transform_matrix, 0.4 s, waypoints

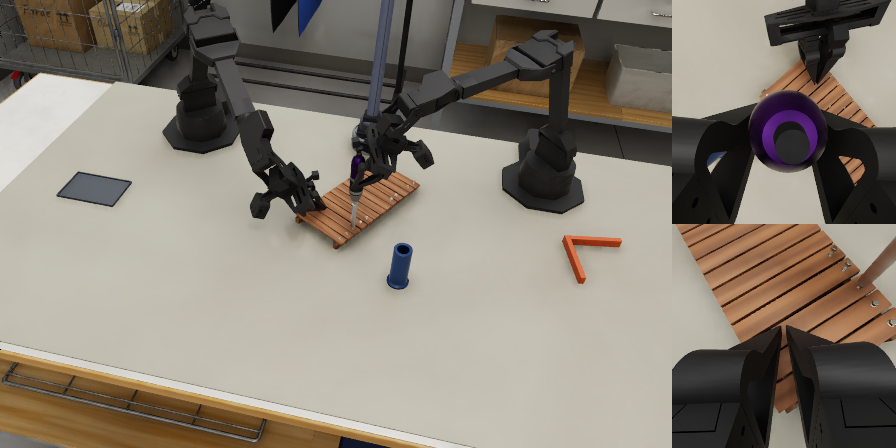R 325 -63 35, -32 55 -77, 87 50 0, 4. L 366 21 163, 11 -42 -90, -97 -26 0, 30. Camera 1261 138 887, -72 -12 -69, -21 98 4
right matrix: -0.384 0.866 -0.320 0.325 0.666 0.500 0.554 -0.063 0.640 -0.001 -0.768 0.035; gripper: 0.004
left matrix: 0.229 -0.967 0.113 0.366 -0.870 -0.255 -0.422 0.021 0.436 -0.002 -0.900 0.163; gripper: 0.030

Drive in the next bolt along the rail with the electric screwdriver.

right matrix: -0.383 0.866 -0.321 0.325 0.666 0.500 0.554 -0.063 0.640 -0.001 -0.768 0.035
left matrix: 0.231 -0.967 0.112 0.366 -0.869 -0.257 -0.423 0.021 0.437 0.000 -0.899 0.163; gripper: 0.025
